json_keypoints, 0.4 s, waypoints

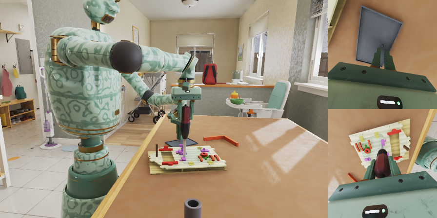R 496 -147 204, 0 1 -100, -96 -27 0, 34. L 458 108 28, 0 0 -100, -70 72 0, 11. Base. Camera 536 -992 410, -15 97 -20, 99 15 0
{"right": {"points": [496.5, -147.8, 323.9, 522.2, -139.5, 203.9, 470.0, -153.9, 203.9]}, "left": {"points": [457.6, 107.9, 147.9, 446.9, 119.1, 28.0, 468.5, 96.9, 27.9]}, "base": [0.0, 0.0, 0.000]}

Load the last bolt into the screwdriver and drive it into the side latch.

{"right": {"points": [496.4, -148.1, 319.4, 517.3, -141.0, 199.4, 474.5, -152.8, 199.4]}, "left": {"points": [458.2, 107.3, 133.1, 447.5, 118.5, 13.1, 469.1, 96.2, 13.1]}}
